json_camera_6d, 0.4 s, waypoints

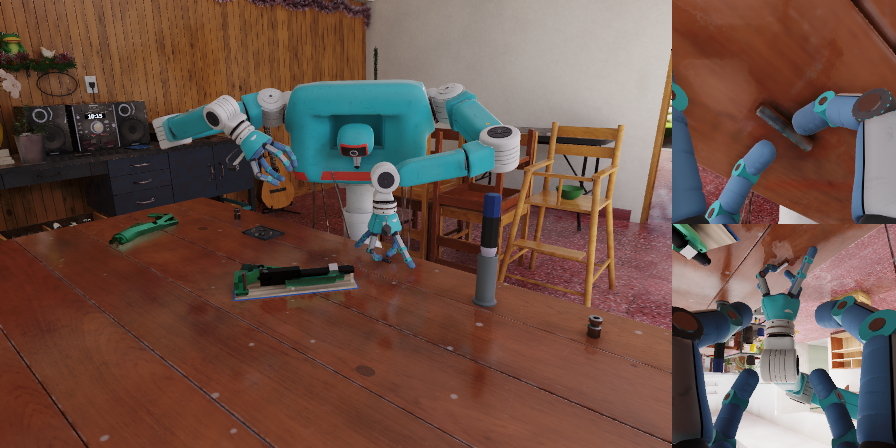R -133 -131 1179, 72 69 9, 60 -68 43, 58, tips 0 -36 123, 35 0 124, 0 36 123, -35 0 123. L 124 89 1197, 2 95 30, -74 22 -64, 20, tips 0 17 111, 90 0 114, 0 -17 111, -96 0 108. Base. Camera 1216, -2 -95 -30
{"right": {"position": [-0.133, -0.131, 1.179], "rotation": [-0.363, 0.254, 0.896, 0.597, -0.675, 0.433], "gripper": 0.058, "thumb": [0.000, -0.036, 0.123], "index": [0.035, 0.000, 0.124], "middle": [0.000, 0.036, 0.123], "ring": [-0.035, 0.000, 0.123]}, "left": {"position": [0.124, 0.089, 1.197], "rotation": [0.675, 0.208, -0.708, -0.737, 0.220, -0.638], "gripper": 0.020, "thumb": [0.000, 0.017, 0.111], "index": [0.090, 0.000, 0.114], "middle": [0.000, -0.017, 0.111], "ring": [-0.096, 0.000, 0.108]}, "base": [0.000, 0.000, 0.000]}

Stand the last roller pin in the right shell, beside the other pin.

{"right": {"position": [-0.133, -0.131, 1.179], "rotation": [-0.364, 0.254, 0.896, 0.597, -0.675, 0.433], "gripper": 0.058, "thumb": [0.000, -0.035, 0.123], "index": [0.035, 0.000, 0.123], "middle": [0.000, 0.036, 0.123], "ring": [-0.035, 0.000, 0.123]}, "left": {"position": [0.125, 0.097, 1.199], "rotation": [0.675, 0.208, -0.708, -0.738, 0.220, -0.638], "gripper": 0.021, "thumb": [0.000, 0.017, 0.111], "index": [0.094, 0.000, 0.110], "middle": [0.000, -0.017, 0.111], "ring": [-0.097, 0.000, 0.109]}, "base": [0.000, 0.000, 0.000]}
